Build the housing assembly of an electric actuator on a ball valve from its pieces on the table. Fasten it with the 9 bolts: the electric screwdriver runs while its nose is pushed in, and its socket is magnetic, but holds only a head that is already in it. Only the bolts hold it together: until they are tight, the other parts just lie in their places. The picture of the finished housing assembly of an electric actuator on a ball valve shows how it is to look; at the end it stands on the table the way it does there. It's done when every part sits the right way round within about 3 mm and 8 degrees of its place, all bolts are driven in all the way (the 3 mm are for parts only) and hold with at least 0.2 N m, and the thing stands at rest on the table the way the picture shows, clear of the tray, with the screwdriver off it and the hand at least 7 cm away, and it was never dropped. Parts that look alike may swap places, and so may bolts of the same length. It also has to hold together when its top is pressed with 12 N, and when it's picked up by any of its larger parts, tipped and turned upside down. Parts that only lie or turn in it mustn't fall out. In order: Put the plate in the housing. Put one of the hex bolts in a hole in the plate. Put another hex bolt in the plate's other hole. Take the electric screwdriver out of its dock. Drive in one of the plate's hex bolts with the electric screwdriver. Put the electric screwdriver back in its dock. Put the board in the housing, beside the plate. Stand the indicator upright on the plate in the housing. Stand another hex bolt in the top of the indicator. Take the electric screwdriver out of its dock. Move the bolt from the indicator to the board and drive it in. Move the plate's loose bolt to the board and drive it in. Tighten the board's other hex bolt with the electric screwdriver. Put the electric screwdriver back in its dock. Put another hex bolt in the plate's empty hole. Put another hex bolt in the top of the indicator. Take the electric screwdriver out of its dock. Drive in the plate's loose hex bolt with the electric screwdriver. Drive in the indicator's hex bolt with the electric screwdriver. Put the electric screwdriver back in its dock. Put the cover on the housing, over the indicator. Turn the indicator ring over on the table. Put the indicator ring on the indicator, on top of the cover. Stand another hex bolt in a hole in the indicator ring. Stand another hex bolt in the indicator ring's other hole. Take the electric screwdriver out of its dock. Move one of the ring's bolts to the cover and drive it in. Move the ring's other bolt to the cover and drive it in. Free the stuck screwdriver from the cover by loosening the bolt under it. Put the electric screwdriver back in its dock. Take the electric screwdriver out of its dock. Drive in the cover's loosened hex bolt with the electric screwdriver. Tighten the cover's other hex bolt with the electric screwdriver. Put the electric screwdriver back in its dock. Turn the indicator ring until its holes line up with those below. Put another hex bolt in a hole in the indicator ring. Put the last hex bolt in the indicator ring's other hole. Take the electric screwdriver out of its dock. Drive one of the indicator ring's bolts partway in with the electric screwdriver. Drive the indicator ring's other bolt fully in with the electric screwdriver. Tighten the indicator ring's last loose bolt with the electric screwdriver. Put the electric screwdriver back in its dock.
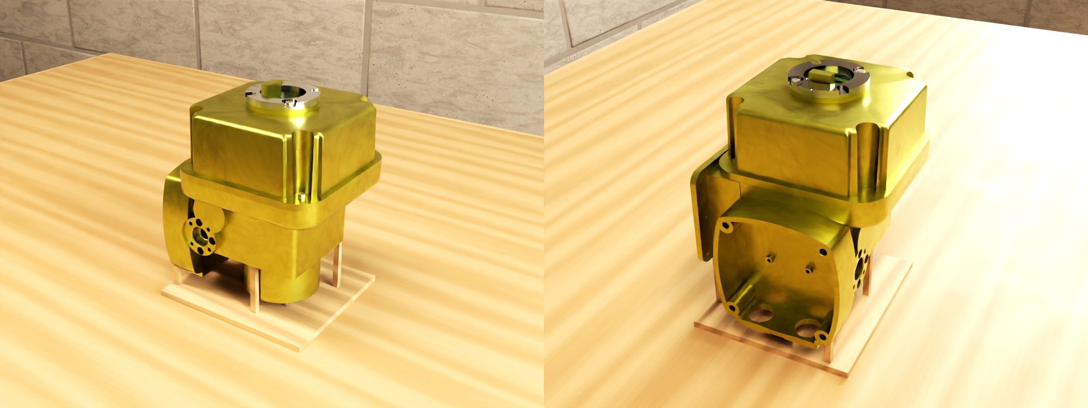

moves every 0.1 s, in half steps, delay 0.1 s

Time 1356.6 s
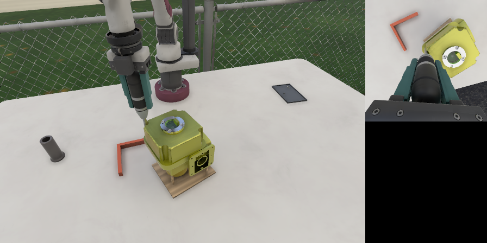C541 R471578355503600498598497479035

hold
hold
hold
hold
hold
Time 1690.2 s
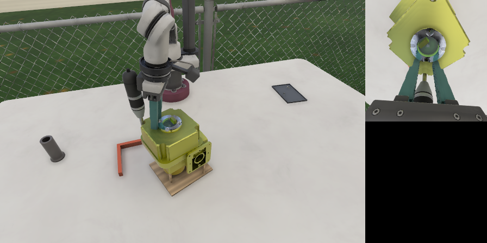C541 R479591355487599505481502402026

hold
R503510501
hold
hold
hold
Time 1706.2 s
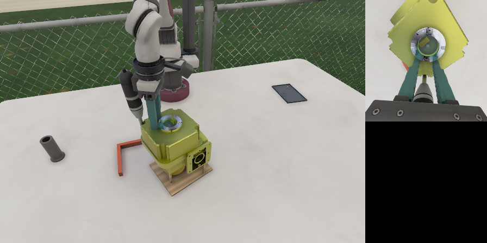C541 R479591354497600502481501402027

R512516501500500479500
hold
R510516501
hold
hold
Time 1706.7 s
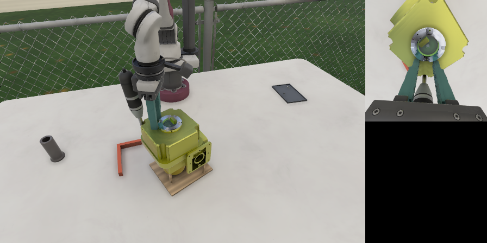C541 R479591355497600502481501402027

hold
hold
hold
hold
hold
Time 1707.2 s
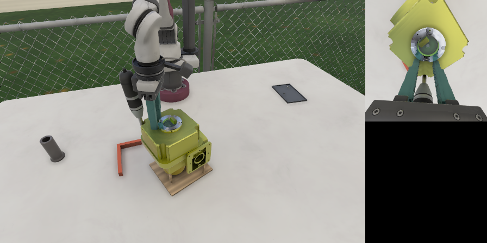C541 R479591355497600502481501402027

R510518501499500478500
R510518501500500475500
R512518501
R513520502500500475500
hold
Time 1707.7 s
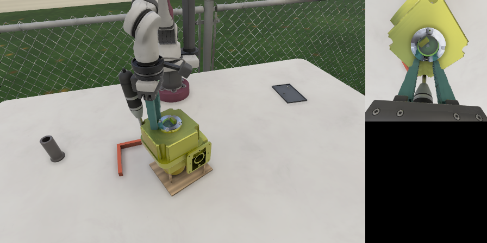C541 R479591354498600502481501402027

hold
hold
hold
hold
hold
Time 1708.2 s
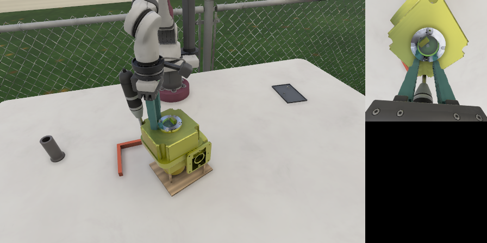C541 R479592354497600502481501402027

hold
hold
hold
hold
hold
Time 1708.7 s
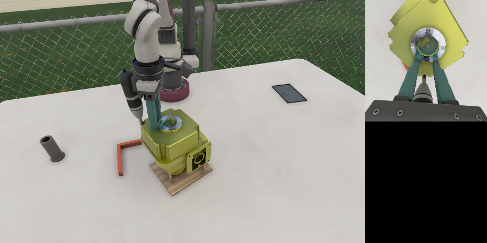C541 R479592354497600502481501402027

hold
hold
hold
hold
hold
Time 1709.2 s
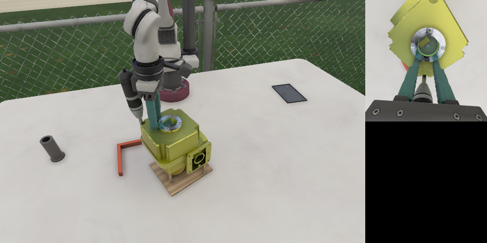C541 R479592354497600502481501402027

hold
hold
hold
hold
hold
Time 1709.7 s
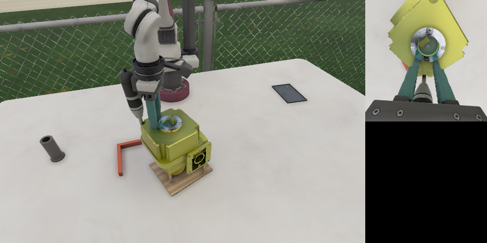C541 R479592354497600502481501402028

hold
hold
hold
hold
hold
